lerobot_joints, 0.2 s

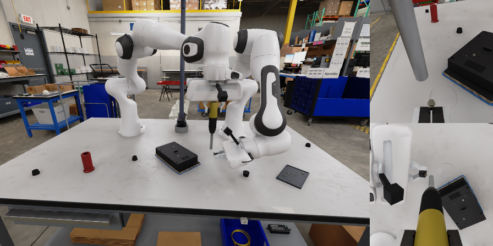R joints 35 32 17 76 -9 73 42, 546 164 320, 0 0 -100, 17 -99 0, 30. L joints -7 28 6 129 81 73 18, 544 191 120, 0 -96 -28, -99 4 -12, 2. Camera 1169 94 487, -94 -6 -34, -6 100 1
{"right_j1.pos": 34.9, "right_j2.pos": 32.4, "right_j3.pos": 16.9, "right_j4.pos": 75.5, "right_j5.pos": -9.2, "right_j6.pos": 73.3, "right_j7.pos": 42.1, "right_grip.pos": 38, "left_j1.pos": -6.8, "left_j2.pos": 27.9, "left_j3.pos": 6.1, "left_j4.pos": 128.9, "left_j5.pos": 80.6, "left_j6.pos": 73.0, "left_j7.pos": 17.6, "left_grip.pos": 2}

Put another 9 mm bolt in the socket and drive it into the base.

{"right_j1.pos": 34.9, "right_j2.pos": 32.4, "right_j3.pos": 16.9, "right_j4.pos": 75.4, "right_j5.pos": -9.2, "right_j6.pos": 73.5, "right_j7.pos": 42.1, "right_grip.pos": 0, "left_j1.pos": -6.7, "left_j2.pos": 30.2, "left_j3.pos": 7.2, "left_j4.pos": 127.8, "left_j5.pos": 82.8, "left_j6.pos": 74.4, "left_j7.pos": 22.4, "left_grip.pos": 0}
